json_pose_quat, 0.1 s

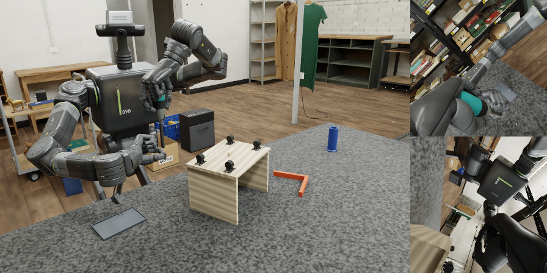R 506 -83 215, 9 98 -15, -99 10 8, 0, tips 18 39 106, 19 52 108, 6 44 65, -10 43 58, -22 41 52. L 506 -94 361, 1 1 -100, 10 99 1, 28, tips 15 -21 124, 24 -64 125, 6 -64 125, -10 -43 56, -22 -42 51. Base. Camera 1324 -484 600, -78 52 -35, 57 82 -4
{"right": {"position": [0.506, -0.083, 0.215], "rotation": [0.462, -0.488, 0.581, 0.458], "gripper": 0.000, "thumb": [0.018, 0.039, 0.106], "index": [0.019, 0.052, 0.108], "middle": [0.006, 0.044, 0.065], "ring": [-0.010, 0.043, 0.058], "little": [-0.022, 0.041, 0.052]}, "left": {"position": [0.506, -0.094, 0.361], "rotation": [0.004, 0.052, 0.999, 0.006], "gripper": 0.028, "thumb": [0.015, -0.021, 0.124], "index": [0.024, -0.064, 0.125], "middle": [0.006, -0.064, 0.125], "ring": [-0.010, -0.043, 0.056], "little": [-0.022, -0.042, 0.051]}, "base": [0.000, 0.000, 0.000]}

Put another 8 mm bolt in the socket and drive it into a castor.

{"right": {"position": [0.507, -0.083, 0.216], "thumb": [0.020, 0.053, 0.098], "index": [0.023, 0.038, 0.097], "middle": [0.006, 0.045, 0.063], "ring": [-0.010, 0.043, 0.057], "little": [-0.022, 0.042, 0.052]}, "left": {"position": [0.505, -0.092, 0.360], "rotation": [0.003, 0.052, 0.999, 0.005], "gripper": 0.013, "thumb": [0.015, -0.046, 0.118], "index": [0.022, -0.053, 0.122], "middle": [0.006, -0.050, 0.119], "little": [-0.021, -0.042, 0.051]}}
